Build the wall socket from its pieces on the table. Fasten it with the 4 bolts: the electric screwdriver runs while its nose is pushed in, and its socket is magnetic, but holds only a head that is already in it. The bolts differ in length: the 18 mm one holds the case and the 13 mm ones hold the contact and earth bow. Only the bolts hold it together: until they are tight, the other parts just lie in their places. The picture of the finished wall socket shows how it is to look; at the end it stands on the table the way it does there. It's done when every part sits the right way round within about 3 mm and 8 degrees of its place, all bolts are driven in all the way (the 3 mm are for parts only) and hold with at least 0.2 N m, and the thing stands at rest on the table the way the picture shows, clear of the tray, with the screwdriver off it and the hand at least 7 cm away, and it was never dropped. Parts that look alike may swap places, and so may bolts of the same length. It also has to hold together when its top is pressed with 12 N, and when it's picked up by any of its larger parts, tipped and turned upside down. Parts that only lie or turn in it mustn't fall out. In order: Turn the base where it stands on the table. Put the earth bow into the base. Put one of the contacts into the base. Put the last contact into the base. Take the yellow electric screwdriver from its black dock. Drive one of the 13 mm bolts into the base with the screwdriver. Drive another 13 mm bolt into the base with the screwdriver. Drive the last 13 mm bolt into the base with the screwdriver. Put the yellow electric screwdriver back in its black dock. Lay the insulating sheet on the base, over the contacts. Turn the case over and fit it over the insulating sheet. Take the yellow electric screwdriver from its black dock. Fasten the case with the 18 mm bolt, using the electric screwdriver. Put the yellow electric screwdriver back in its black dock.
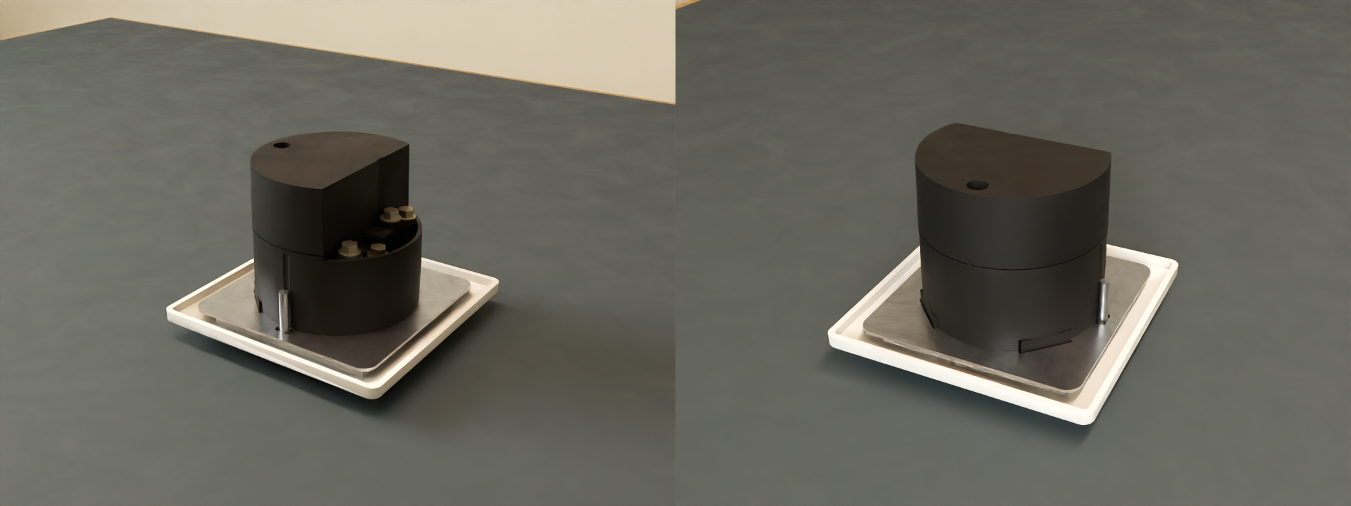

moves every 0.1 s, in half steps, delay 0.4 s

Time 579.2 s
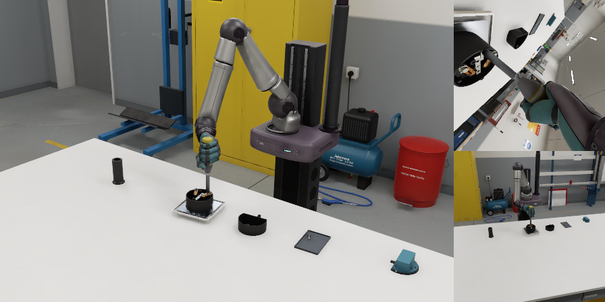C523 R478671636445507417583514446000t536565602i519534573m506533572r491528568l479528567e508577712

hold
Ri503508482
Rr499514484
hold
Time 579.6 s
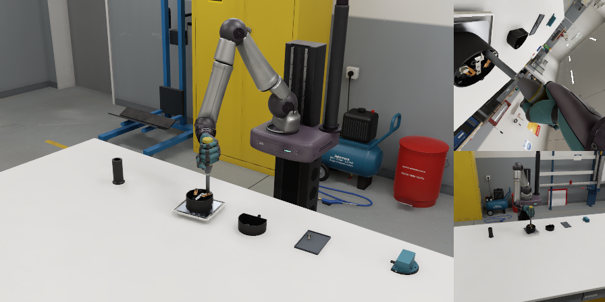C523 R478671636445507417583514447000t536565602i519534573m506533572r491528568l479528567e508578712

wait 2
Rl499513479
Rm499512484
hold
R500502503
R500500503
R500496503m500512484
R503492503
R503486503
R503482503
